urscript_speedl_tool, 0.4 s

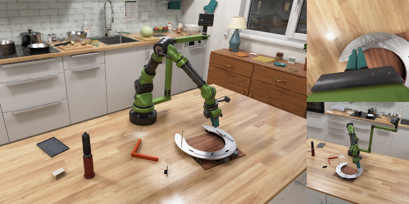R 354 667 1175, 33 92 20, 40 5 -92, 6. Camera 747, 1 42 91, 100 -3 0

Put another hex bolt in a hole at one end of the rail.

speedl(in_tool([-0.011, 0.005, 0.050, 0.01, 0.06, -0.03]), a=5)
rq_move(255)
